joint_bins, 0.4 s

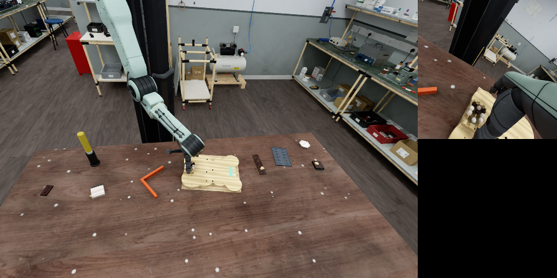R joints -65 19 62 27 -107 -132, 179 390 850, -1 0 -100, -95 -32 1, 80, tips 19 -13 147, 20 120 150, 8 52 90, -14 48 80. Torso joints 829. Base. Camera 764 637 1592, -71 -19 -68, -34 94 9

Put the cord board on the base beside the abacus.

136 122 137 131 127 138 153 128 135 129 128 118 129 128 128 128 128 128 128 128 128 128 128
